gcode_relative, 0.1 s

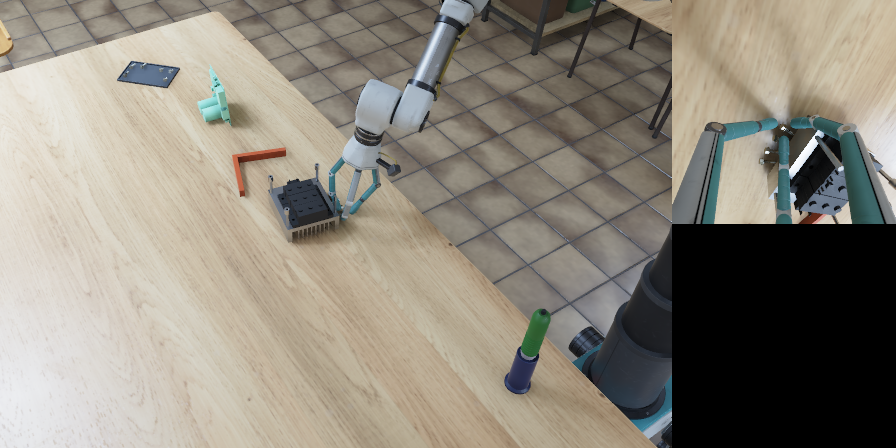R 461 -552 15, 22 -5 -98, 96 -18 22, 22, tips 0 -17 199, 15 9 199, -15 9 199. Base. Camera 1104 377 1141, -39 -58 -72, -84 54 1

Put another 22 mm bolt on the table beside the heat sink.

G91 G1 X0.0 Y0.0 Z1.5 A0.0 B0.0 C0.0 S25.4
